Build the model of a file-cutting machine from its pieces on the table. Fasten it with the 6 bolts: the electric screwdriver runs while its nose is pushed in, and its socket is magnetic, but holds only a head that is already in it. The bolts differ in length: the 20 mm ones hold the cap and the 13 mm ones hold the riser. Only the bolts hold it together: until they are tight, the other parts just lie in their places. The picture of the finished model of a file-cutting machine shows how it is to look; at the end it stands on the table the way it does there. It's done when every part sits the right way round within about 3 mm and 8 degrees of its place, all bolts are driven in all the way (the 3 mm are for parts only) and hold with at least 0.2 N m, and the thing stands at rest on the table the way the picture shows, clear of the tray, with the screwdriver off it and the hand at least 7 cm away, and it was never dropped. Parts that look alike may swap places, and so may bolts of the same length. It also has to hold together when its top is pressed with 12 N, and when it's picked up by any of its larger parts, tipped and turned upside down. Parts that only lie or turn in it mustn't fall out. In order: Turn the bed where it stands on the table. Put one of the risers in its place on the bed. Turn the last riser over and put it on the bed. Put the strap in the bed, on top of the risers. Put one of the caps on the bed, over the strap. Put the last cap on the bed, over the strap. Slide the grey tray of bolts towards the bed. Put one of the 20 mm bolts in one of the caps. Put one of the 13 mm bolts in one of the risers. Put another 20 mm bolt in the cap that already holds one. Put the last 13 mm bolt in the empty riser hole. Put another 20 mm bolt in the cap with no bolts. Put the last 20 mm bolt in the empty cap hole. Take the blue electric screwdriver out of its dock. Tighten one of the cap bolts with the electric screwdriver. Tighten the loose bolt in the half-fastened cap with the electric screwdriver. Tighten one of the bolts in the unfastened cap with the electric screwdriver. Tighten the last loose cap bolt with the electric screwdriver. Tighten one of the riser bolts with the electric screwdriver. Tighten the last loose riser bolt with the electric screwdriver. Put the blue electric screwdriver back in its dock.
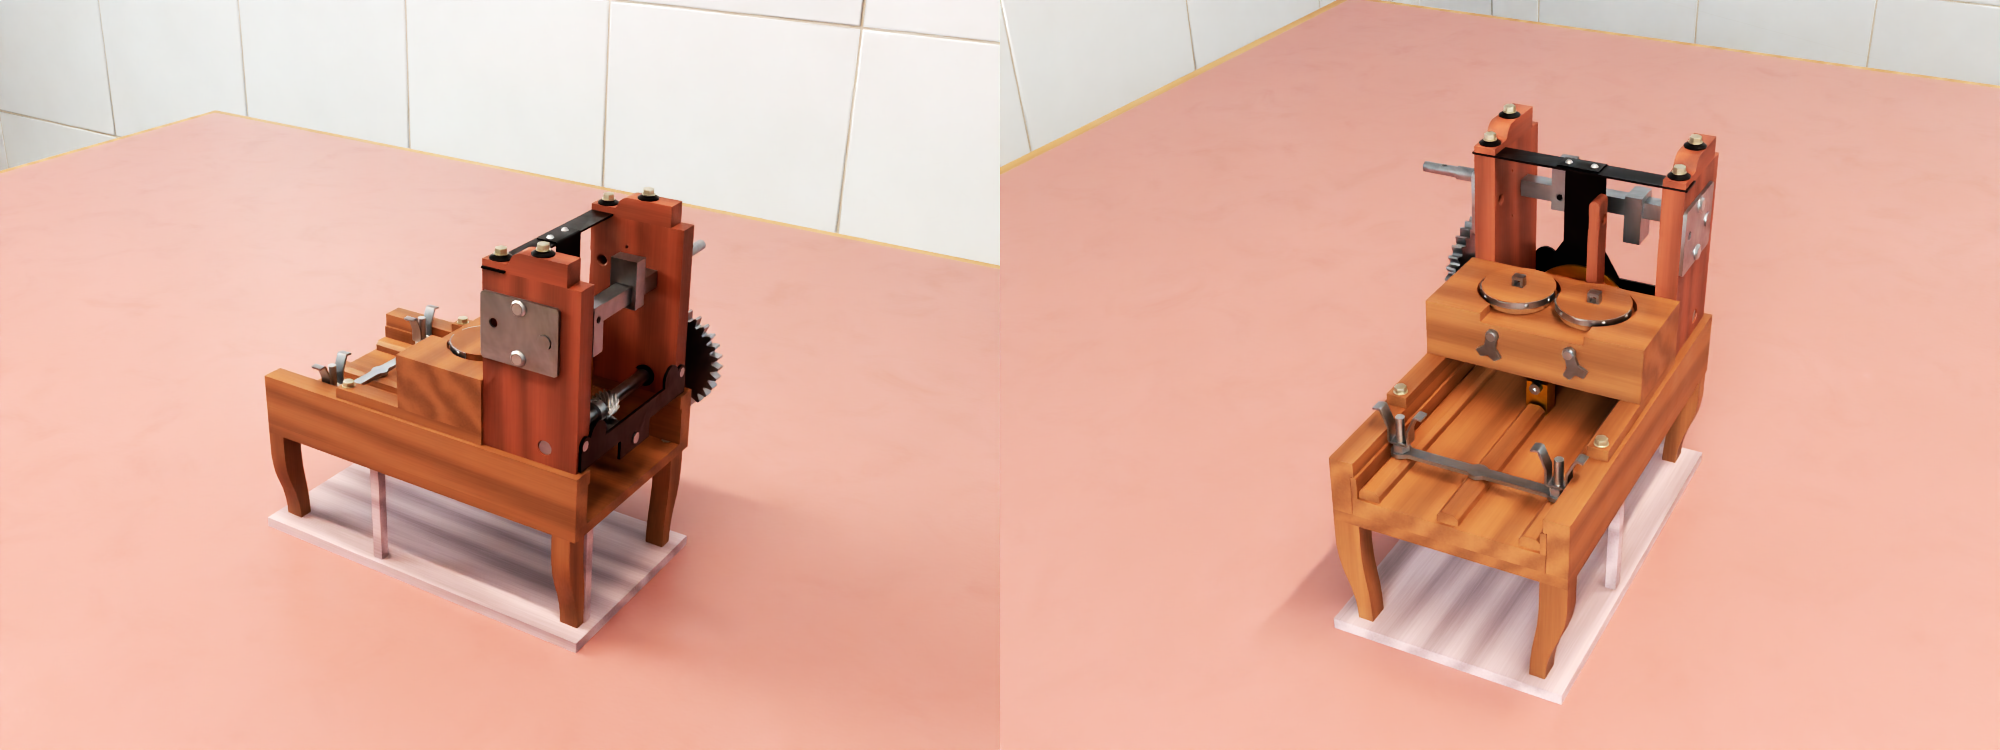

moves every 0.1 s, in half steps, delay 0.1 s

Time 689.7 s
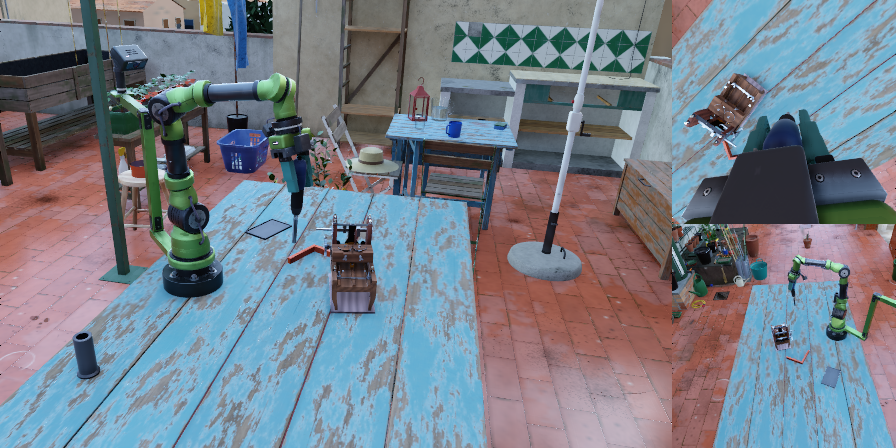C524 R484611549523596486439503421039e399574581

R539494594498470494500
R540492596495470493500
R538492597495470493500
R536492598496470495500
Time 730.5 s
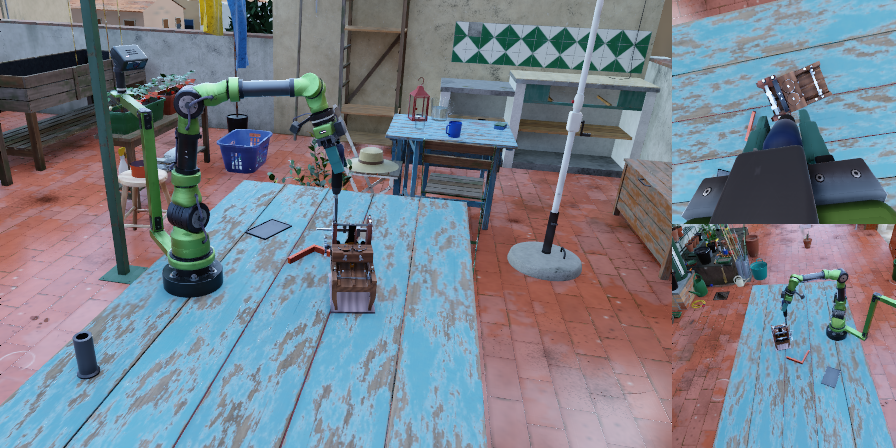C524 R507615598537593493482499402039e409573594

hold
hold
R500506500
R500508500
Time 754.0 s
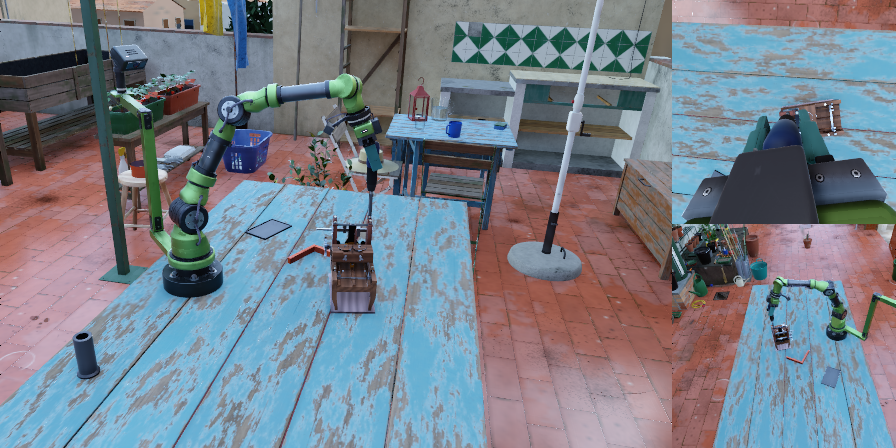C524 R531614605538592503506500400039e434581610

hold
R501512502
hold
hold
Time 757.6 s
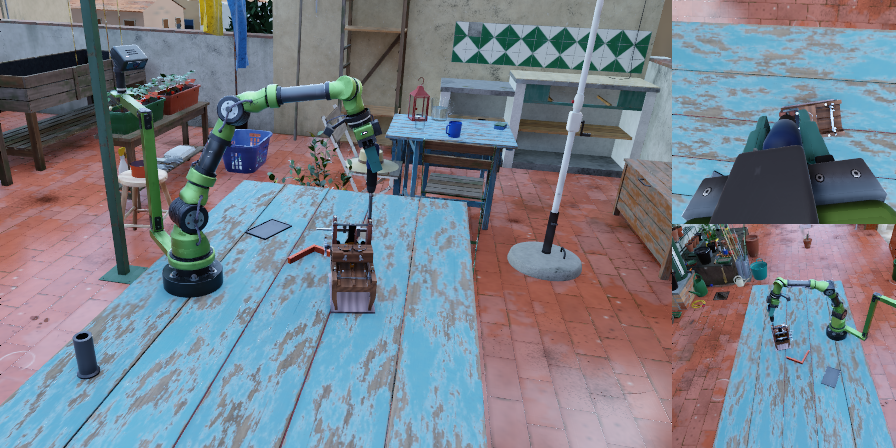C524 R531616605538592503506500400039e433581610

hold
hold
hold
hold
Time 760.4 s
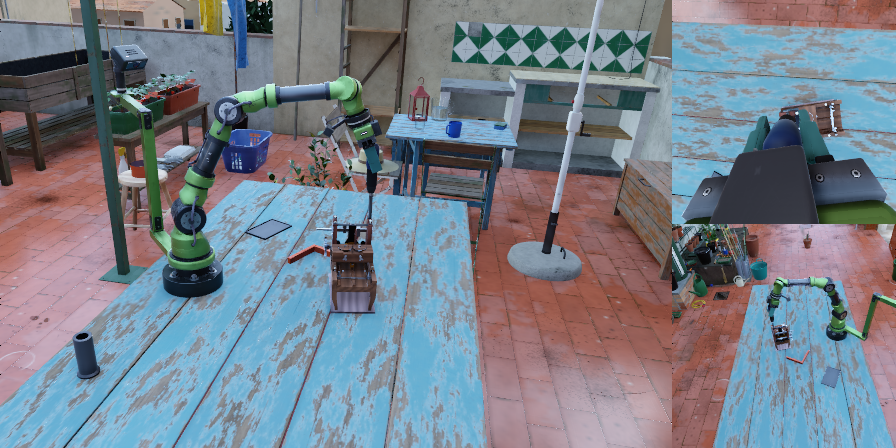C524 R531616605539592503506500400039e433579603

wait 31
R500500500
R499480498500500500500
R499472487
R500466474500500500500
R502484473499500503500
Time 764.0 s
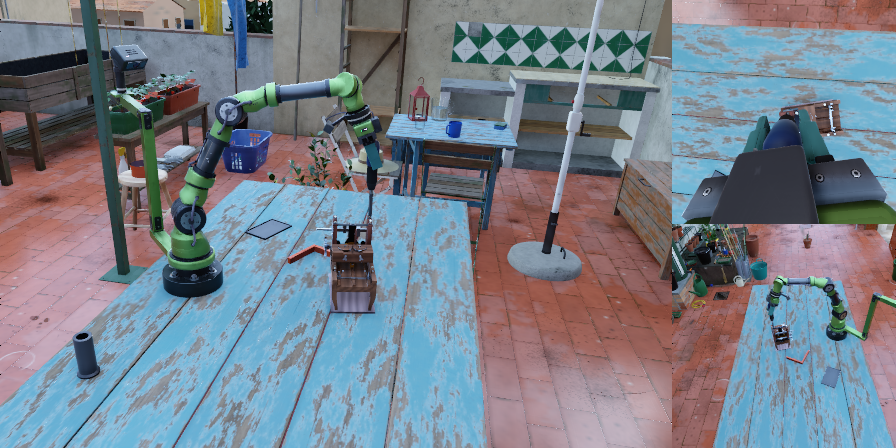C524 R531612604539592503506500400039e433579603

R503504481
R502510490
R501504497
R500500500
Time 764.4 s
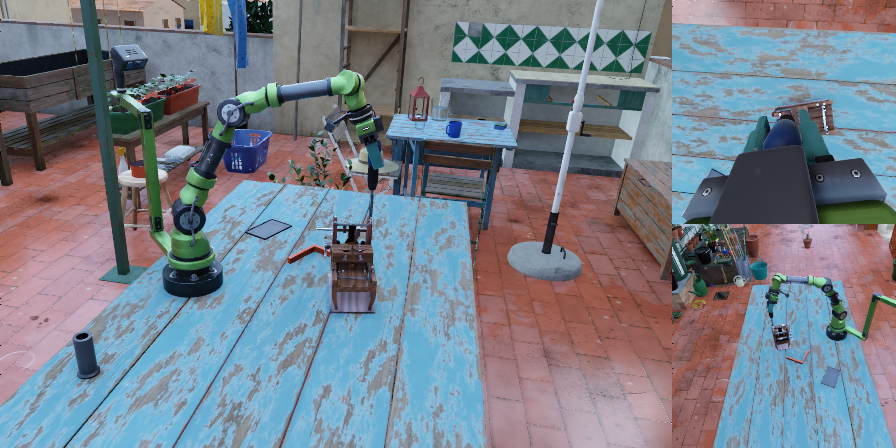C524 R531612600538593502506500400039e435580602

hold
hold
hold
hold
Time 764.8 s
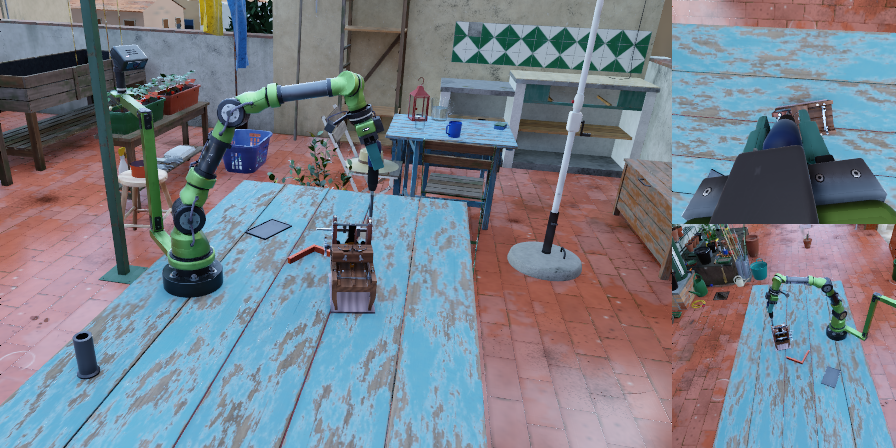C524 R531612600538593502506500400039e435580602

hold
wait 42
R497502499500502500500
R497506499499502498500
R499506498
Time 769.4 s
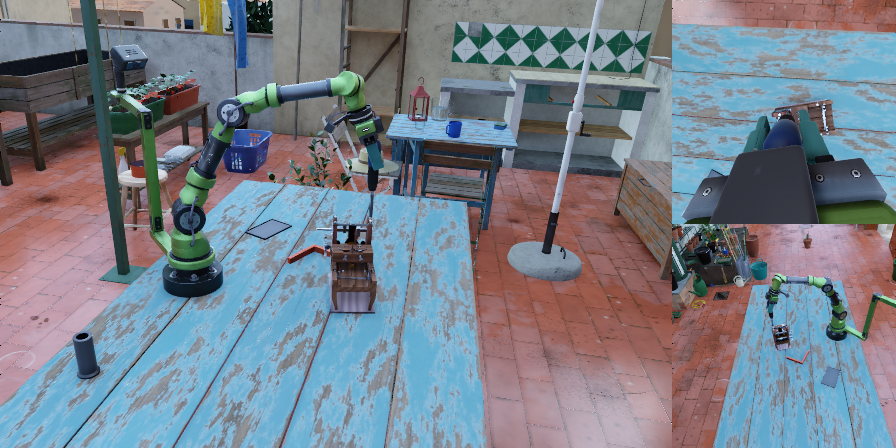C524 R531612600538593502506500400039e435580602

R500506500
R500504500
R498502501
R498500501
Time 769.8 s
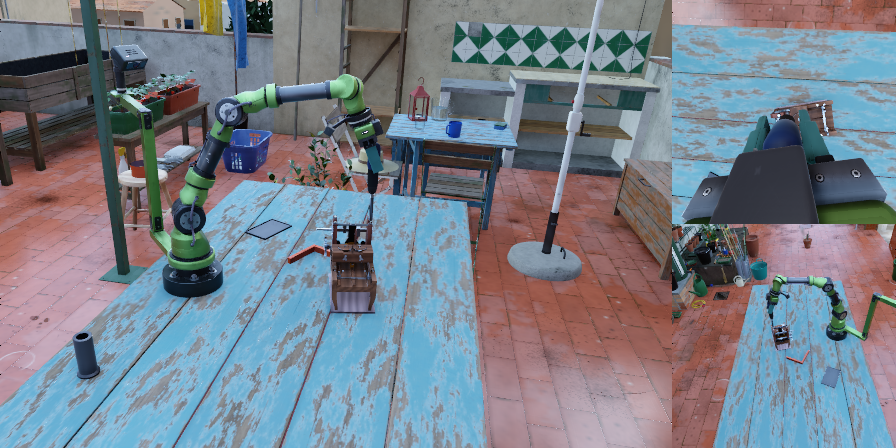C524 R531614600538592501505499400039e434579602

R500500500
hold
hold
R500502500
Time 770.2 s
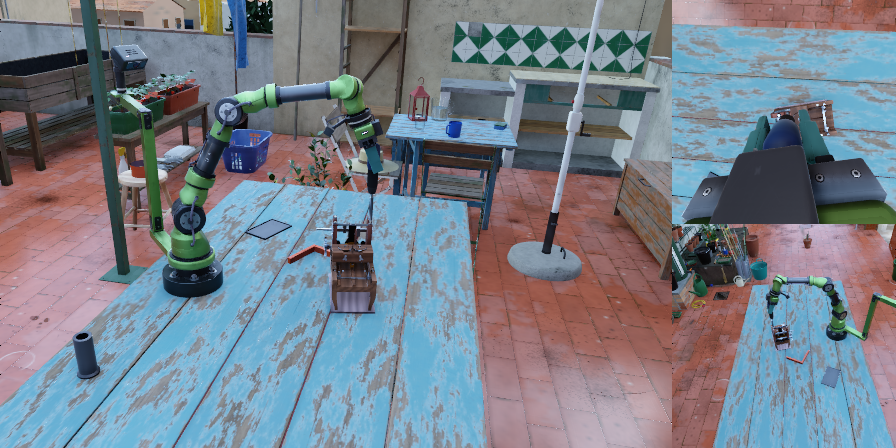C524 R531614600538592502505499400039e433579602

hold
R500506500
R500508500
R500508500
R500508500
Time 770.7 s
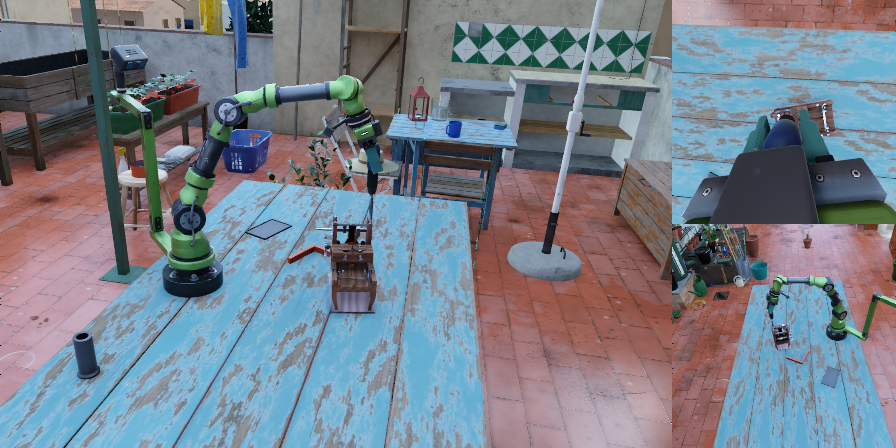C524 R531615600539592502505500400039e433579602

hold
hold
hold
hold
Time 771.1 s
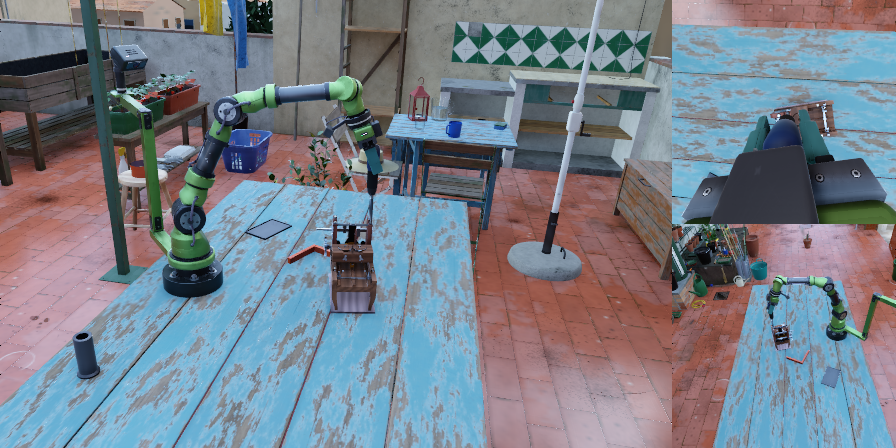C524 R531615600539592502505500400039e433579602

hold
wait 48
R502508499
R502510499
R500512500
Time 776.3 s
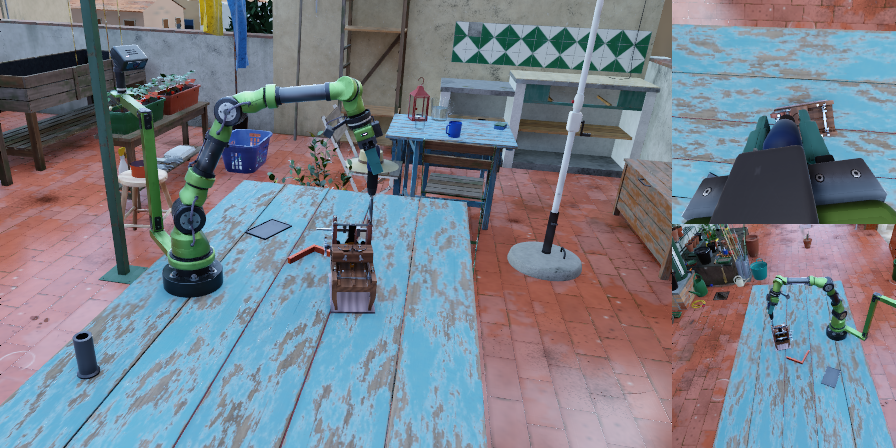C524 R531615600539592502505500400039e433579602

R501512502
hold
R502512499
R502514499
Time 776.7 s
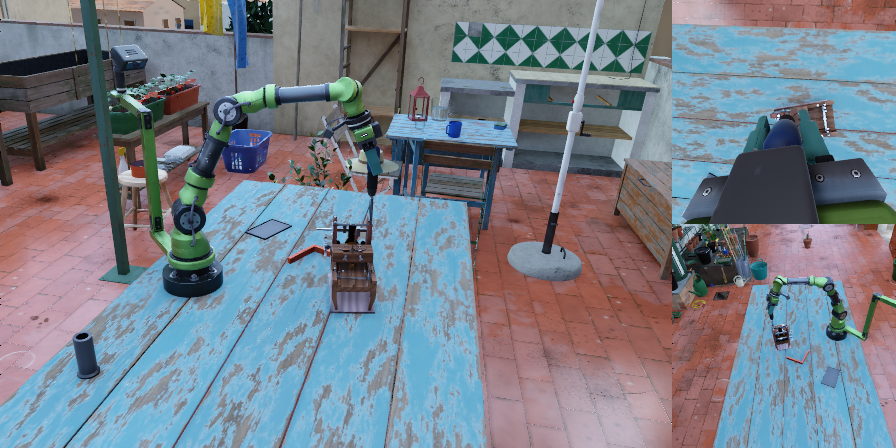C524 R531616600539592501505499400039e433579602

hold
hold
R501514502
hold
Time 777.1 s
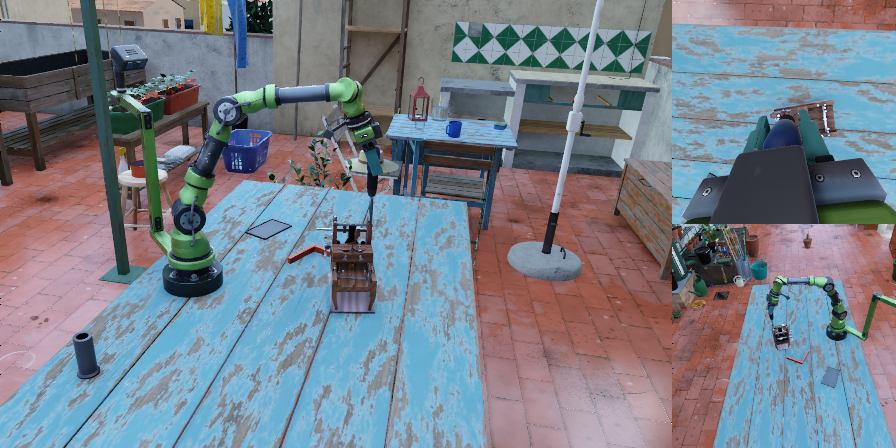C524 R531616600539592502505500400039e433579602

R502516499
R502516499
hold
hold
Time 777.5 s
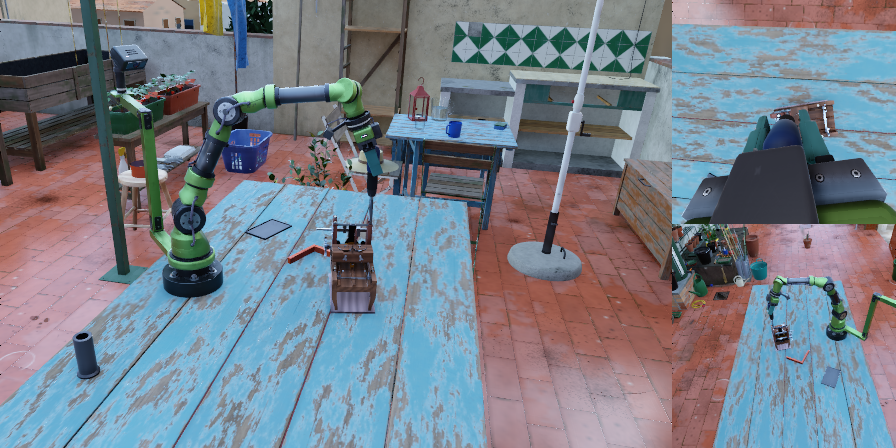C524 R531616600539592502505500400039e432579602

hold
hold
hold
hold
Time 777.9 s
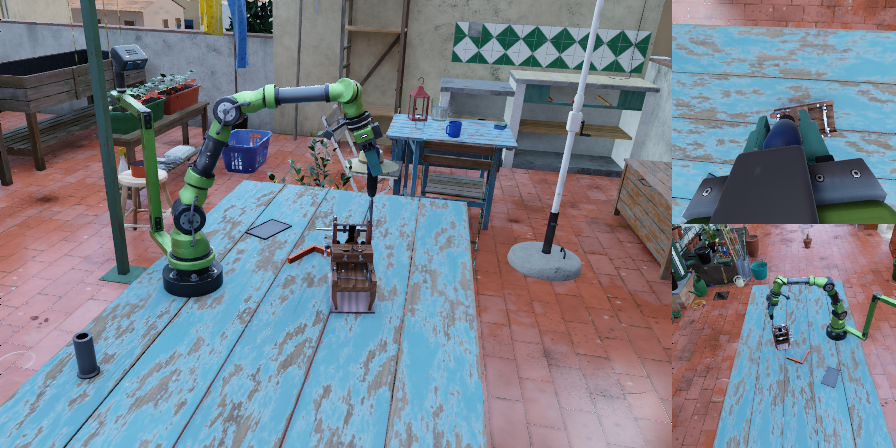C524 R531616600539592502505500400039e432579602

hold
hold
hold
hold
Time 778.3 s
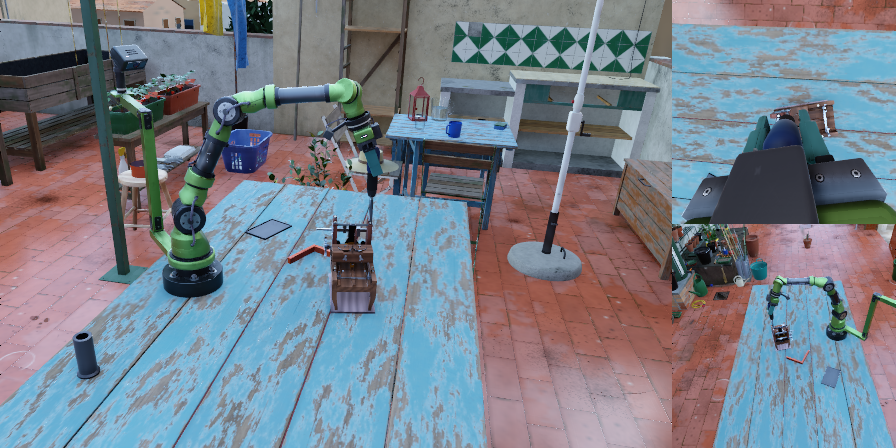C524 R531616600539592502505500400039e432579602

hold
hold
hold
hold
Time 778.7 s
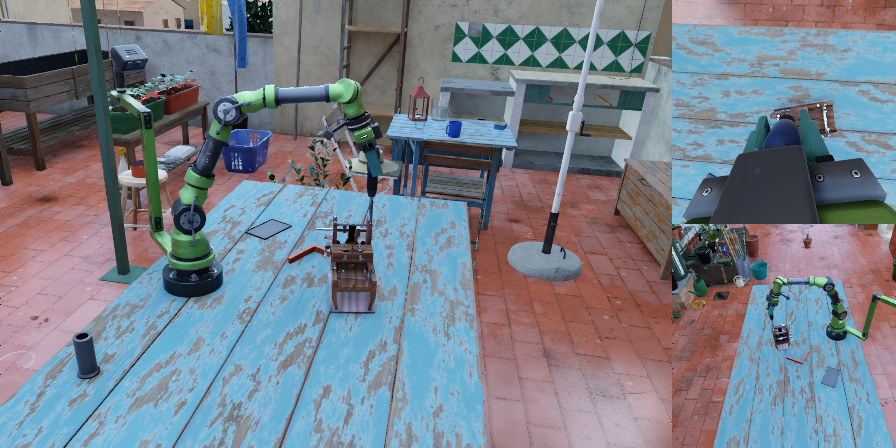C524 R531617600539592502505500400039e432579602

R502514499
hold
hold
R501516502
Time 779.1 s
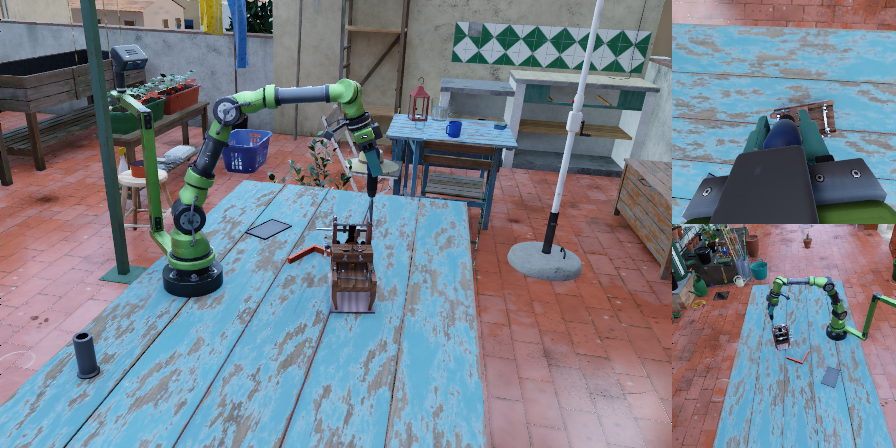C524 R531617600539592502505500400039e432579602

hold
hold
R502514499
hold
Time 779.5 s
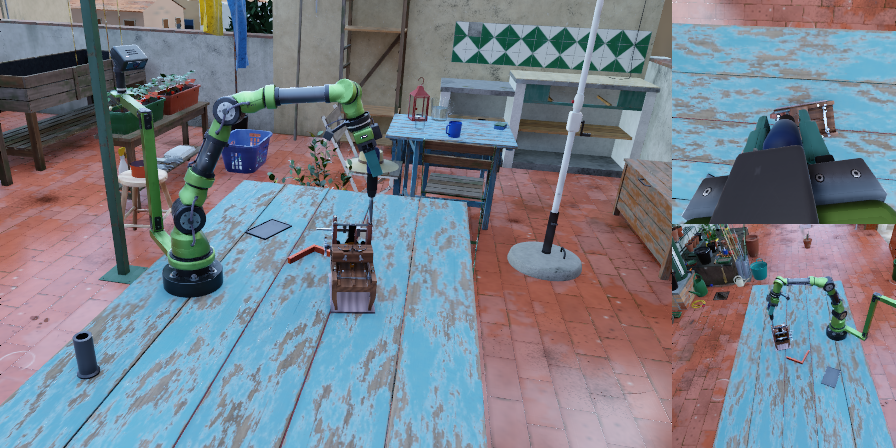C524 R531617600539592501505499400039e432579602

R502516499
hold
hold
hold
